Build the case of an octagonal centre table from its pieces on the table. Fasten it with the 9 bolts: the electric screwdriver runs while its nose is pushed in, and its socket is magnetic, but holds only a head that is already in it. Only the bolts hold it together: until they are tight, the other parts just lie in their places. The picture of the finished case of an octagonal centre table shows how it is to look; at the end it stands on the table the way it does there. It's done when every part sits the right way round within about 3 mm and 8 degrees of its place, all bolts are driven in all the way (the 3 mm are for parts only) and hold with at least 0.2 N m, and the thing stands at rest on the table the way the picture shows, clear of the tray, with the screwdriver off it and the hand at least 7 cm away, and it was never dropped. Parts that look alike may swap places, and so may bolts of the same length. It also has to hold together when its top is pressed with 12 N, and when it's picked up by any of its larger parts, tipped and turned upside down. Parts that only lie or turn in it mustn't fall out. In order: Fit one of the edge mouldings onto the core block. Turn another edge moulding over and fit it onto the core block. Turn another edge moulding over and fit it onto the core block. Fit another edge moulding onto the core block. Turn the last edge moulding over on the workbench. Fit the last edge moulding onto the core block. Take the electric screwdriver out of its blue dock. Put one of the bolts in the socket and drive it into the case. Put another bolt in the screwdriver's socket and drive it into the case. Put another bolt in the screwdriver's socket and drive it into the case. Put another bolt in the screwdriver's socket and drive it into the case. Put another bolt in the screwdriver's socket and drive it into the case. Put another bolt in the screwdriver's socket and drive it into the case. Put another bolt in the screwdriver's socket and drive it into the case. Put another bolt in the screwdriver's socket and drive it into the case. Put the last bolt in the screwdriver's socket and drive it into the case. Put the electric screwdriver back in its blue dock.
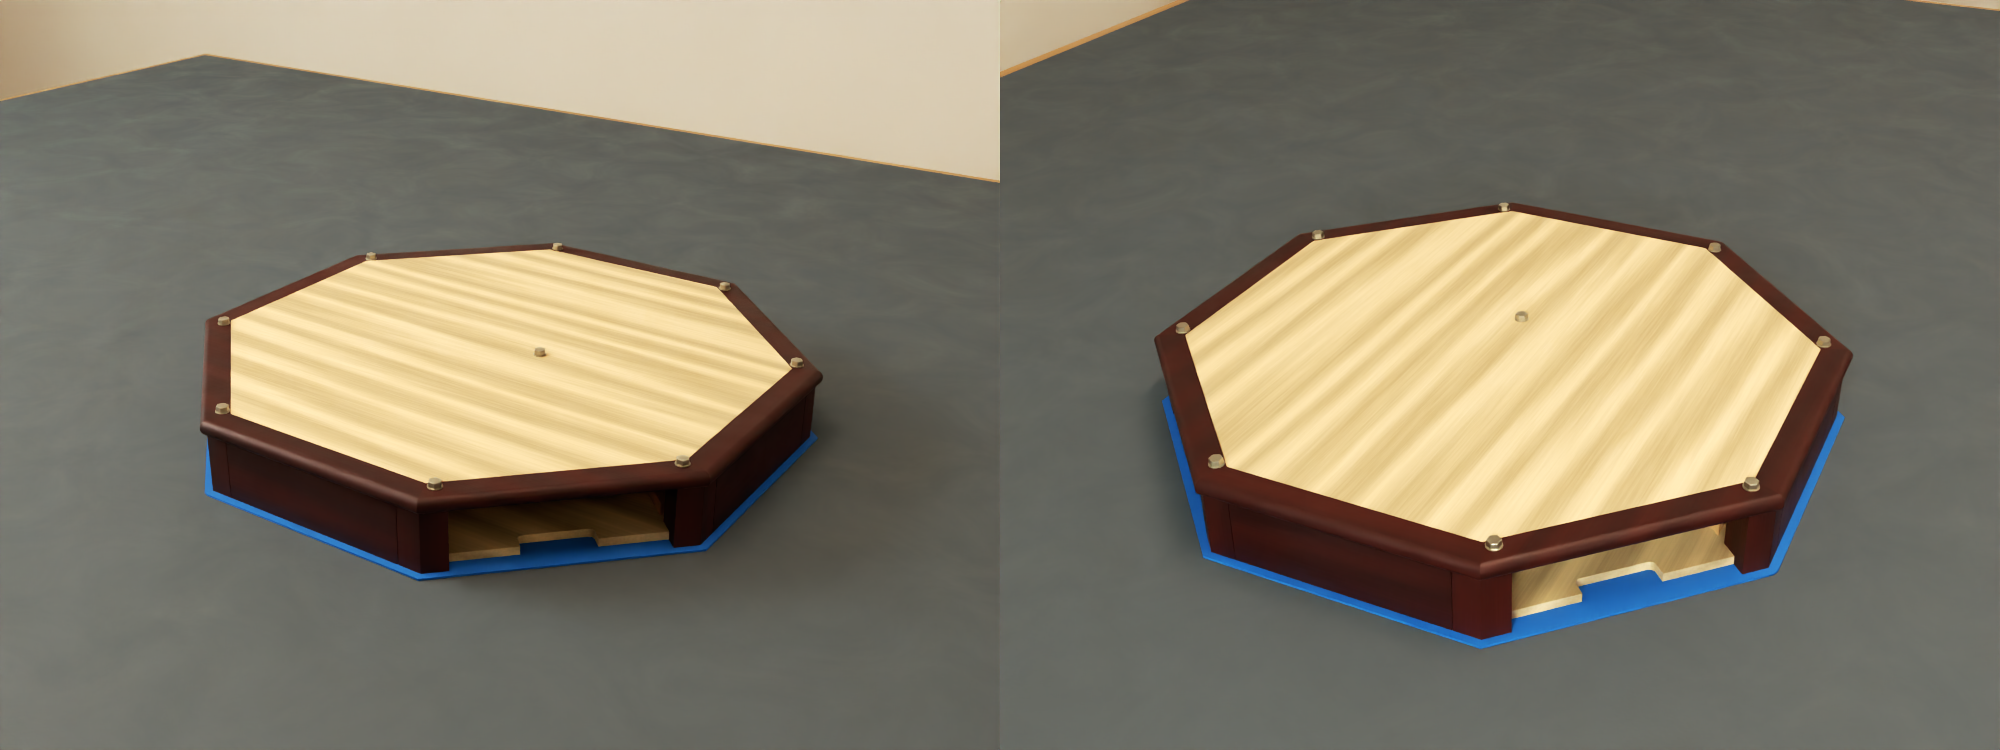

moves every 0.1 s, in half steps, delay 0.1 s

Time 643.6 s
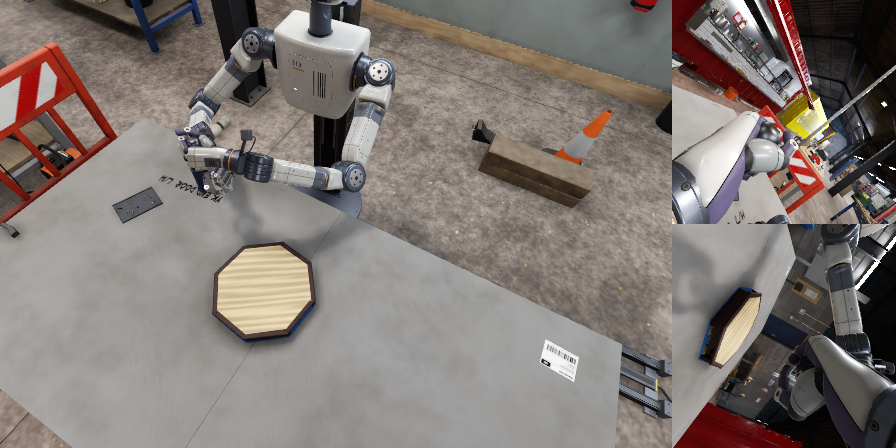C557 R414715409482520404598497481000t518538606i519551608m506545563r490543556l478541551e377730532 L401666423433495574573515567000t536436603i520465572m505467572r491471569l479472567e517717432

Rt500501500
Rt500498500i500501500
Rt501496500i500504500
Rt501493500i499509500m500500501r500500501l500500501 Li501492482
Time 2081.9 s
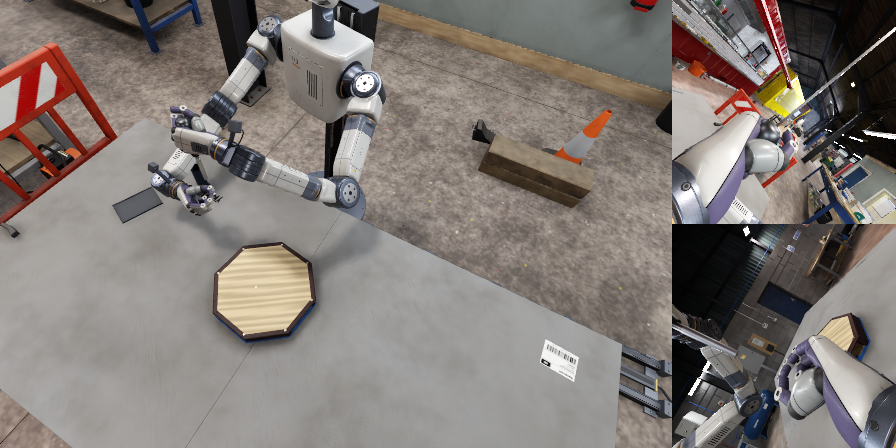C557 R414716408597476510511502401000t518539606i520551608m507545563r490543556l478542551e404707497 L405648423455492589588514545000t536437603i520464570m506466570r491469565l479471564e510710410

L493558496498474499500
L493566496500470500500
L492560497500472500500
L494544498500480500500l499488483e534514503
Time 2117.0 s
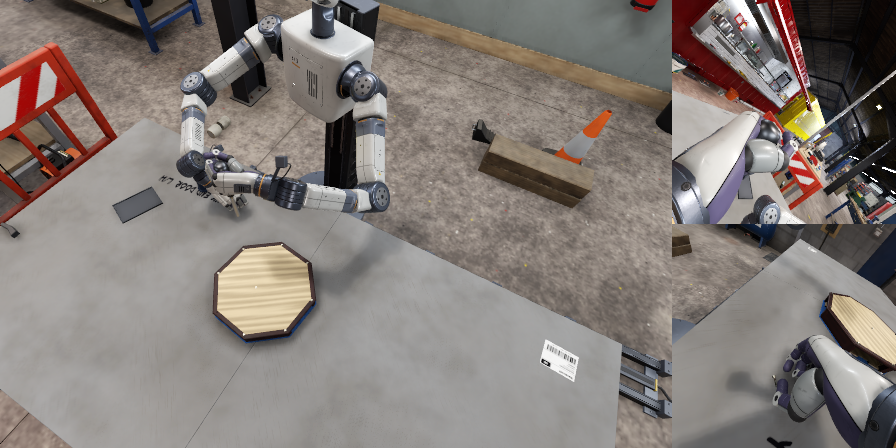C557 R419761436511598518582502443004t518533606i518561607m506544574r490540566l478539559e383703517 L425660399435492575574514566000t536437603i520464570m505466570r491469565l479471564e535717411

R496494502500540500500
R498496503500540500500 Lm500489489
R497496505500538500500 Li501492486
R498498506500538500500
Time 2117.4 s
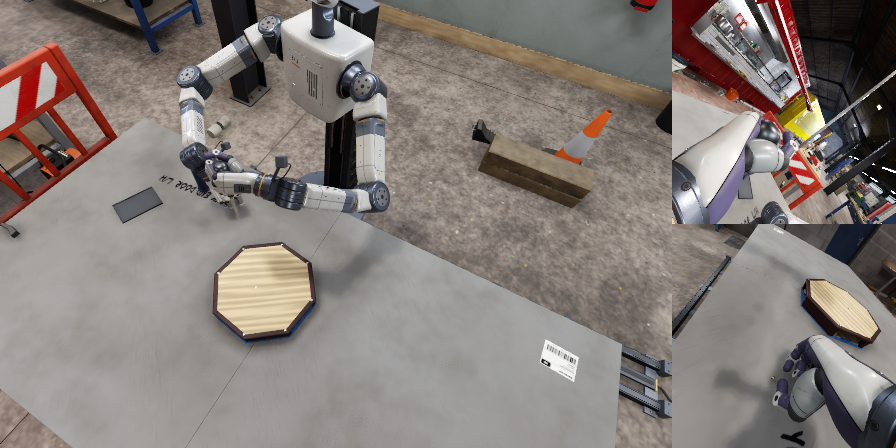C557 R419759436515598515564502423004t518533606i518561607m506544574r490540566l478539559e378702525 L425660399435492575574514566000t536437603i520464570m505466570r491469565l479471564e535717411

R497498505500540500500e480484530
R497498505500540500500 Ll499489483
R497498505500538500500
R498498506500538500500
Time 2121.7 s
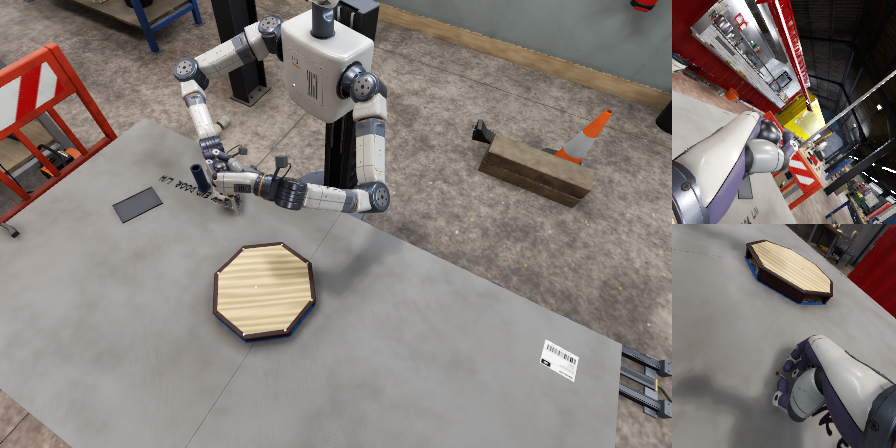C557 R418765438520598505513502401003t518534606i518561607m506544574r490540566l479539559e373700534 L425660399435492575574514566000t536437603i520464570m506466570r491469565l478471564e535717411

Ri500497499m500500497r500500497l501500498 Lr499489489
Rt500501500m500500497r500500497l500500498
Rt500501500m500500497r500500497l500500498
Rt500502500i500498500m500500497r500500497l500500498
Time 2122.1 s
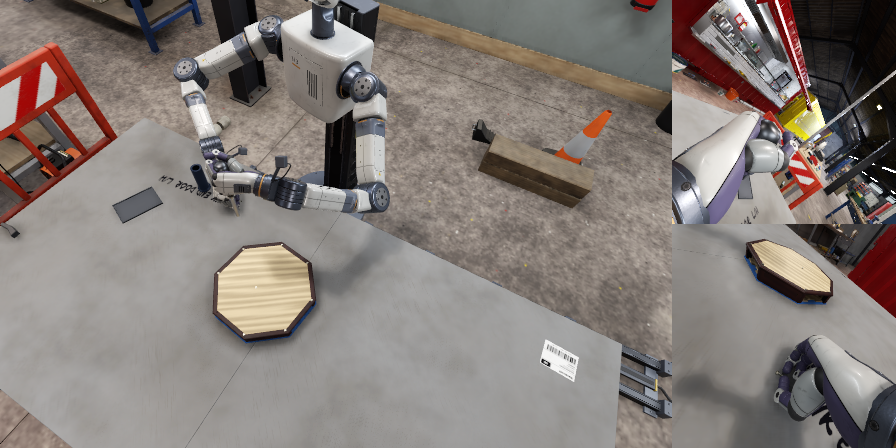C557 R418765438520598505513502401000t518538604i519557606m506544569r490540562l479540556e373700534 L425660399435492575574514566000t536437603i520464570m506466570r491469565l478471564e535717411

Rm500500497r500501497l500501498
Rt500502500m500500497r500501497l500501498
Rt500502500i500498500m500500497l500501498
Rt500502500m500501498r500501498
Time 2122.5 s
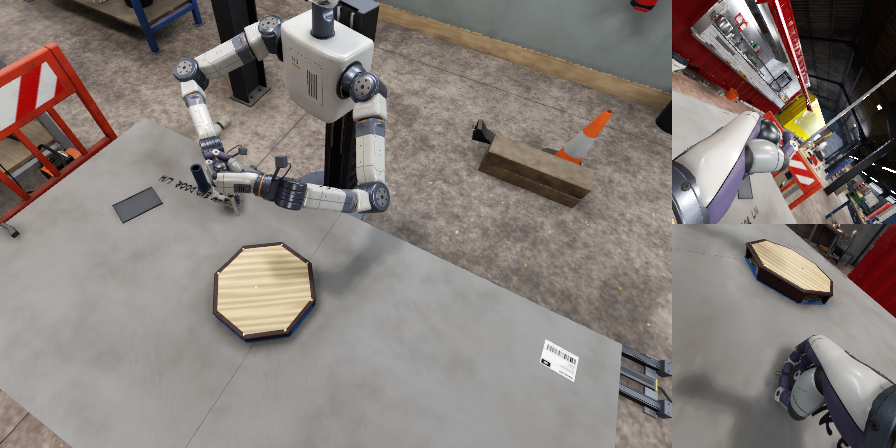C557 R418765438520598505513502401000t518540604i519555606m506544565r490541558l479540553e373700534 L425660399435492575574514566000t536437603i520464570m506466570r491469565l478471564e535717411

Rl500501499
Rt500503499i500498499m500501499r499501499
Rr499502499
hold
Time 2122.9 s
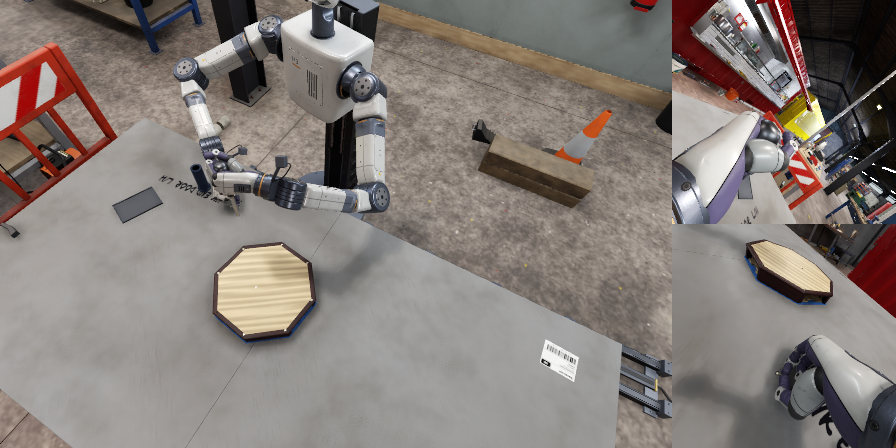C557 R418765438520598505513502401000t518540605i519555606m506545563r490542556l478542551e373700534 L425660399435492575574514566000t536437603i520464570m506466570r491469565l478471564e535717411

hold
Lr499489489l500488483
Ri500498500
hold
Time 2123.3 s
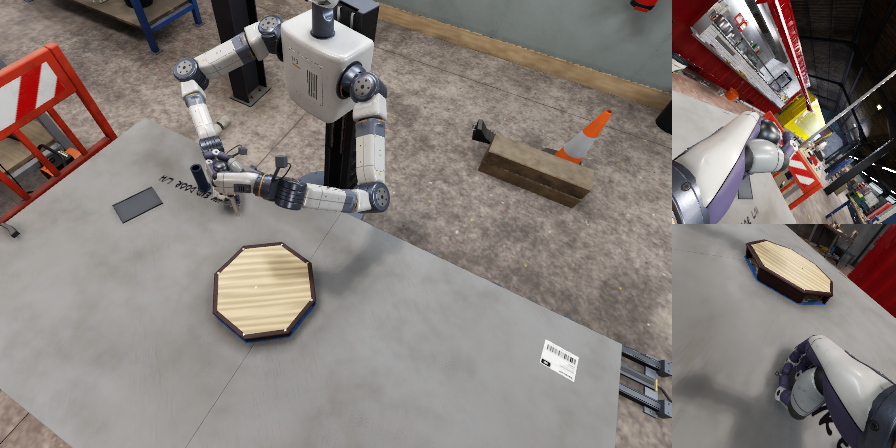C557 R418765438520598505513502401000t518540605i519554606m506545563r490543556l478542551e373700534 L425660399435492575574514566000t536437603i520464570m506466570r491469565l479471564e535717411

hold
R500498500t501504498
R501492498i501497499
R501484498
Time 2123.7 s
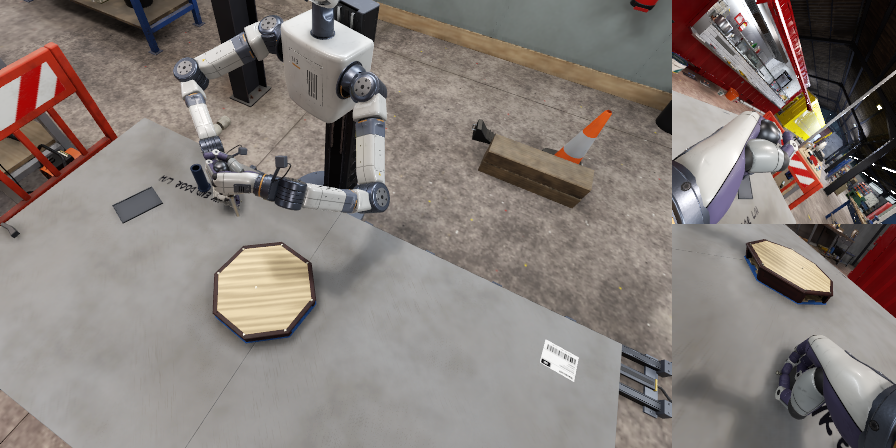C557 R418765438520598505513502401000t518541605i519554607m506545563r490543556l478542551e373700534 L425660399435492575574514566000t536437603i520464570m506466570r491469565l479471564e535717411

R500480500t500503499
R499484502
hold
Ri500496498
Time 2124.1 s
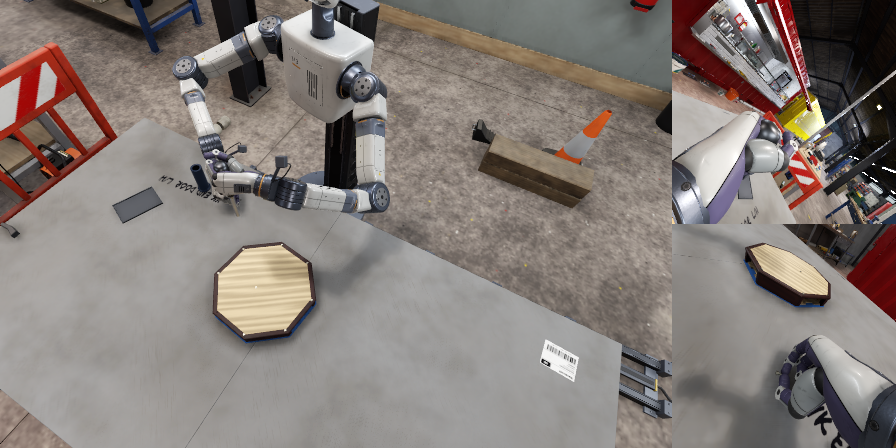C557 R417762438520598505513502401000t518541605i520554607m506545563r490543556l478542551e373699535 L425660399435492575574514566000t536437603i520464570m506466570r491469565l479471564e535717411

hold
hold
Rt501504498
Li501492486
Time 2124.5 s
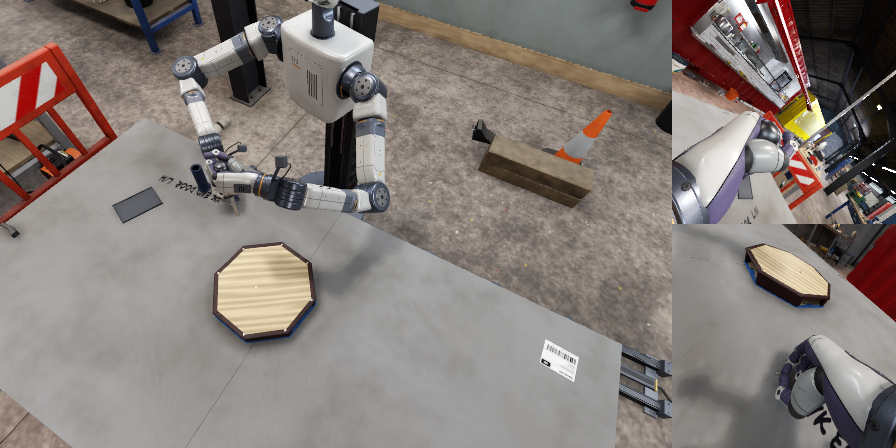C557 R417762438520598505513502401000t518541605i519554607m506545563r490543556l478542551e372699535 L425660399435492575574514566000t536437603i520464570m506466570r491469565l479471564e535717411

Ll499489483
hold
hold
hold
Lm499488490
hold
hold
hold
Lm500488489
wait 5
Rt501503499
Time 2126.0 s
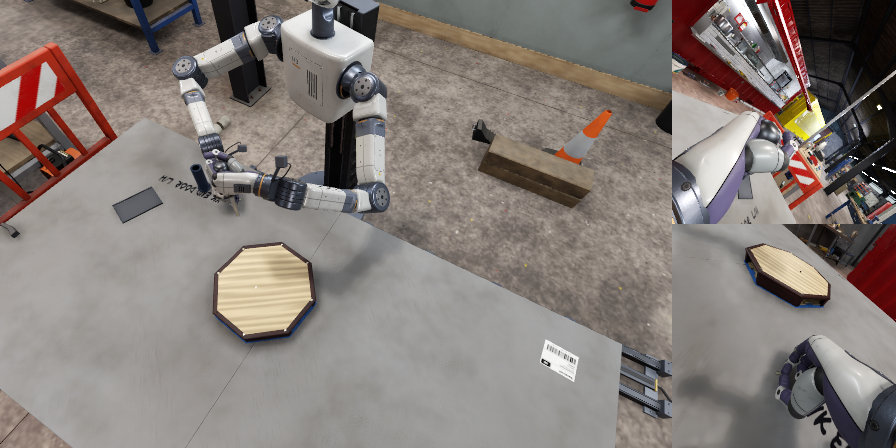C557 R418762438520598505513502401000t518541605i519554607m506545563r490543556l478542551e372699535 L425660399435492575574514566000t536437603i520464570m505466570r491469565l478471564e535717411

R501492498500506500500
R501478496498514499500
R498466492498524499500 Ll500488483
R497462486500532500500
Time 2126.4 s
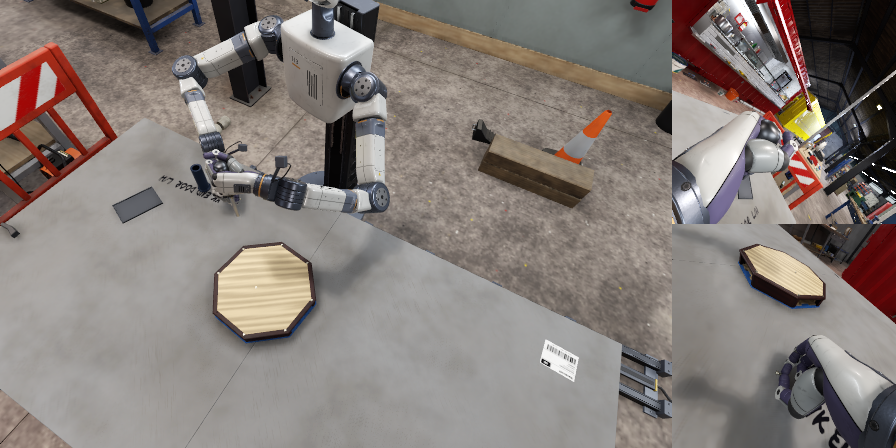C557 R418759437521598503507502400000t518541606i519554607m506545563r490543556l478542551e372699535 L425660399435492575574514566000t536437603i520464570m505466570r491469565l478471564e535717411

R497462483499538497500
R498464482497538493500
R497468483497536486500
R497472483495534482500
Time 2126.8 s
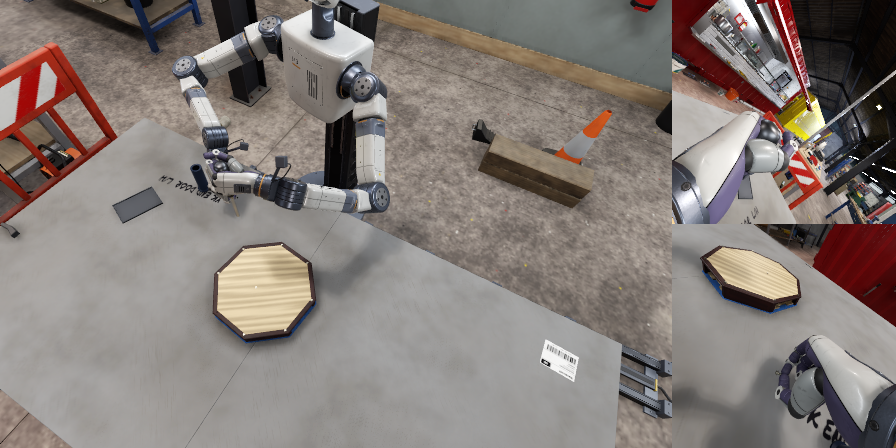C557 R417752434524597497482501402000t518541606i519554607m506545563r490543556l478542551e373699534 L425660399435492575574514566000t536437603i520464570m505466570r491469565l479471564e535717411

R494474484493532478500e500510507
R495478485492528476500 Le503496499
R494478484489526473500
R494478487489526473500
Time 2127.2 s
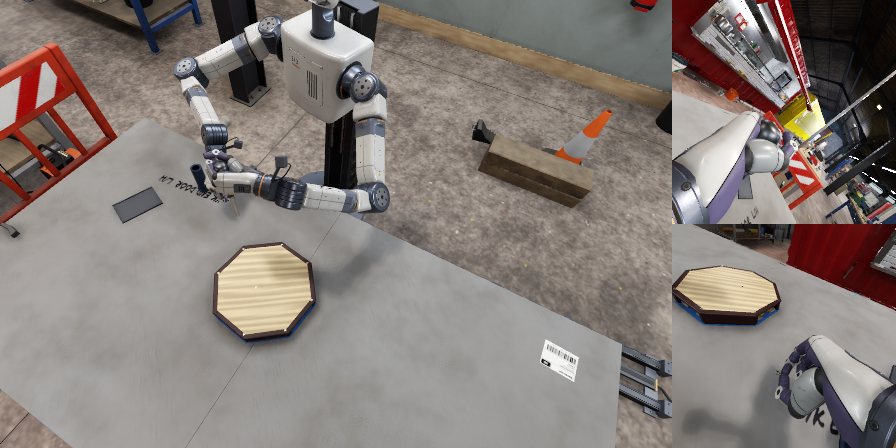C557 R417747430537592486462501407000t518541606i519554607m506545563r490543556l478542551e373701535 L425660399435492575574514566000t536437603i520464570m505466570r491469565l479471564e535717411

R493480488486528474500
R496480488485528476500
R496482488483526475500
R498480489482526476500 Lm500488489
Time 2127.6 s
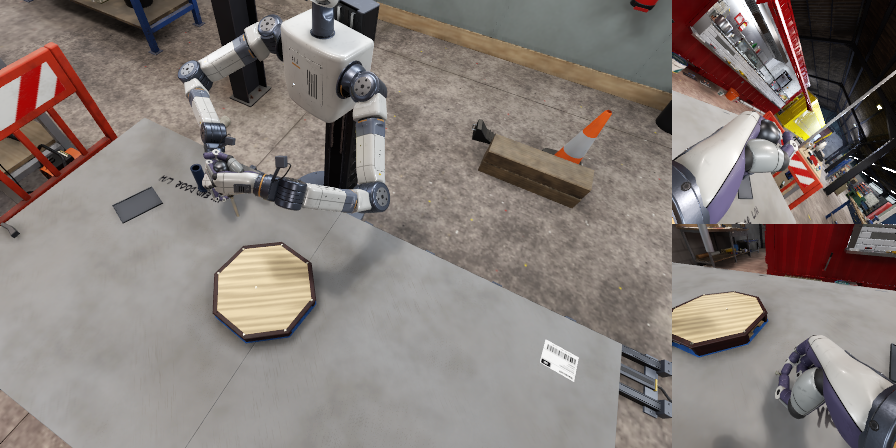C557 R416743427548582470446501416000t518541606i519554607m506545563r490543556l478542551e374706539 L425660399435492575574514566000t536437603i520464570m505466570r491469565l479471564e535717411

R498480489482524476500 Ll499489483
R499480487480524475500
R498480484479522474500
R498480484478520476500
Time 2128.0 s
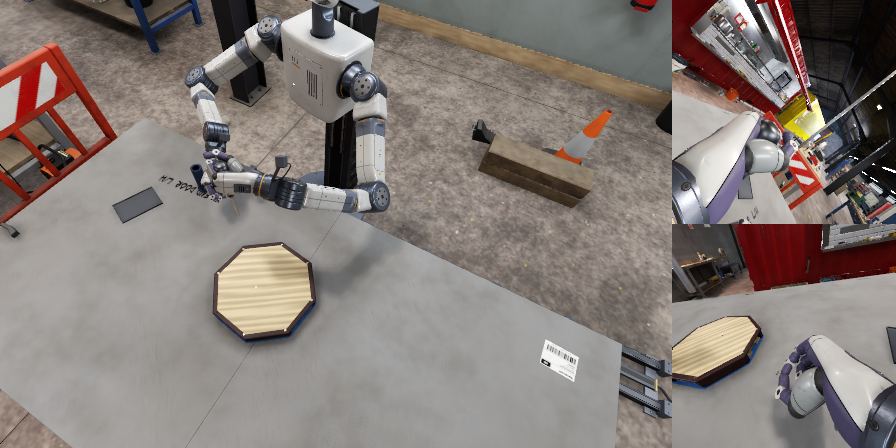C557 R415738424554568451432501426000t518541606i519554607m506545563r490543556l478542551e377714543 L425660399435492575574514566000t536437603i520464570m505466570r491469565l478471564e535717411

R497478486475518476500e526546515
R498478484472518477500
R498478482470514476500
R499478480472510474500
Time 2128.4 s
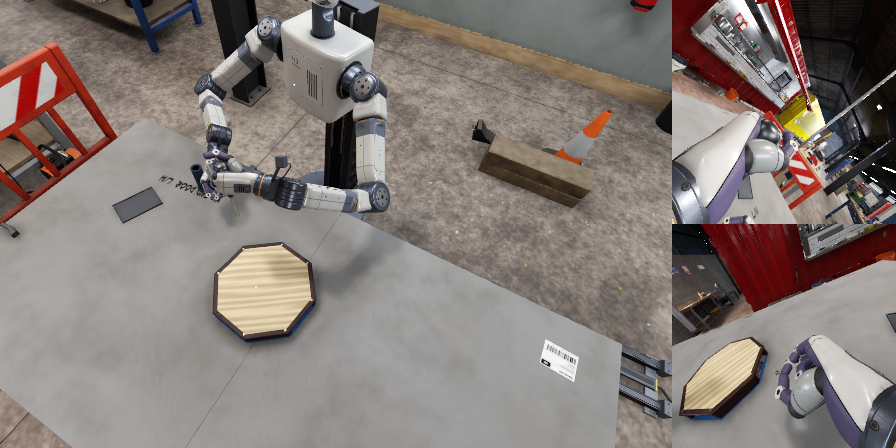C557 R415733420557549434424501435000t518541606i519554607m506545563r490543556l478542551e382723545 L425660399435492575574514566000t536437603i520464570m505466570r491469565l478471564e535717411

R496476481470508476500t500503498
R498474482469504475500
R498476482469502475500
R499478480469500475500
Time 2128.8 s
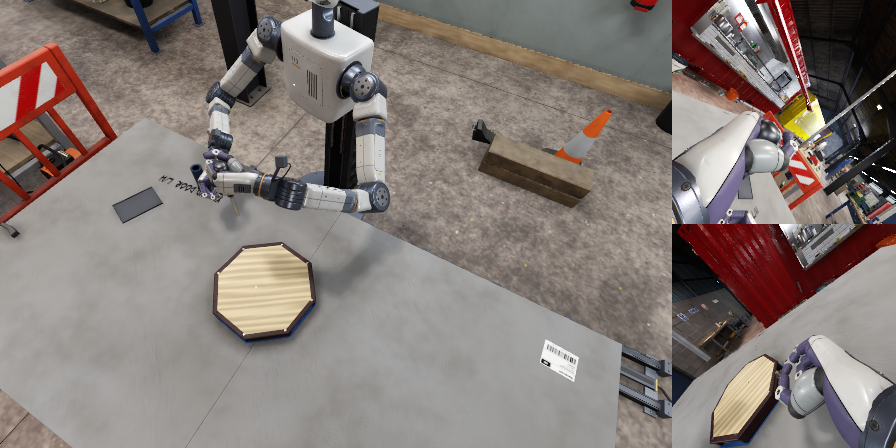C557 R415728415561525424422501438000t518541606i519554607m506545563r490543556l478542551e390733546 L425660399435492575574514566000t536437603i520464570m505466570r491469565l478471564e535717411

R497478479468500476500
R497476479468502476500
R497476479468502476500
R498478482470500476500
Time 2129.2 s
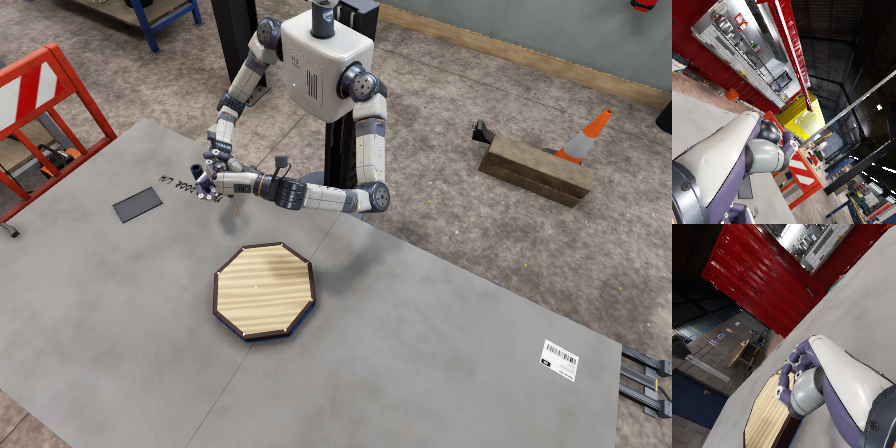C557 R414722411562498422422501438000t518541606i519554607m506545563r490543556l478542551e400740544 L425660399435493575574514566000t536437603i520464570m505466570r491469565l478471564e535717411

R497484486478500483500
Ll500488483
R501498498
R502498501498500499500
